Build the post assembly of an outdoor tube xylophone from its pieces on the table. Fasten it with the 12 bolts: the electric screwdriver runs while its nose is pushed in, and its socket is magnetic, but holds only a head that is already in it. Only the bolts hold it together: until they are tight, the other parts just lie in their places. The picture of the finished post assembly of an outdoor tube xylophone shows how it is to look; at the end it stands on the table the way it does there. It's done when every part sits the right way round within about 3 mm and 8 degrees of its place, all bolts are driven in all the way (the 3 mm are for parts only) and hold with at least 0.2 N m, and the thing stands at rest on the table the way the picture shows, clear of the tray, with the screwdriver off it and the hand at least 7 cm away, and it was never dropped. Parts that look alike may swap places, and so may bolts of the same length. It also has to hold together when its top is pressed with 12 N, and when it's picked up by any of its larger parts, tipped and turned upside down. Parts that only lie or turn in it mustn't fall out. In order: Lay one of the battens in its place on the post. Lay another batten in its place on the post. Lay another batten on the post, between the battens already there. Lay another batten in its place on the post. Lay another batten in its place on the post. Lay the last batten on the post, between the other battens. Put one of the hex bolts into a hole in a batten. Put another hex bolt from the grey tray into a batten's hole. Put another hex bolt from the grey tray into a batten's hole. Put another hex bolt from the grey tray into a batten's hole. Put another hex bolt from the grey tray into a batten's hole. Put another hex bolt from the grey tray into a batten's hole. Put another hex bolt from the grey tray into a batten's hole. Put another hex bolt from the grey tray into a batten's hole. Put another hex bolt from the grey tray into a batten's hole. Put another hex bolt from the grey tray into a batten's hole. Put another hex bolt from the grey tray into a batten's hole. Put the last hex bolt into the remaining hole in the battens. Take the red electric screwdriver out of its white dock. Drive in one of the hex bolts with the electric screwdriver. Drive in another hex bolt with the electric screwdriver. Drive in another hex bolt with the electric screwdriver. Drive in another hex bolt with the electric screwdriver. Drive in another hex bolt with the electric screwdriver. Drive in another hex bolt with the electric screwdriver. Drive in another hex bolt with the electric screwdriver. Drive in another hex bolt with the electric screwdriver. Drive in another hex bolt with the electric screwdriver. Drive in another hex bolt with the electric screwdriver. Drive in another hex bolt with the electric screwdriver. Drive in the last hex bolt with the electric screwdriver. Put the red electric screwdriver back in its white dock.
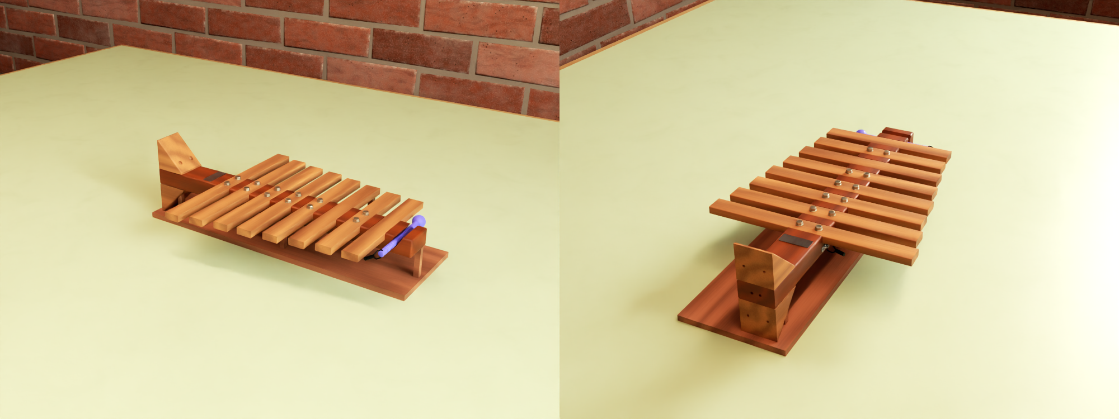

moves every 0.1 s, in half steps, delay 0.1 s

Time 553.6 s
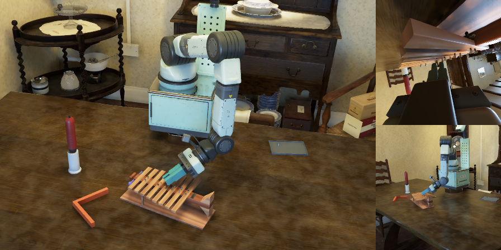C531 R495749567421551465537495407006e540638602

R502506499500498500500
R501504497500492500500
R501502496500488500500
R501500497500488500500
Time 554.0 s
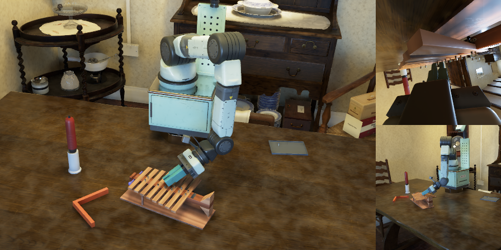C531 R495750567422551463541495409006e541639602

hold
R502502499
R503502501500504500500
R501504502500510500500
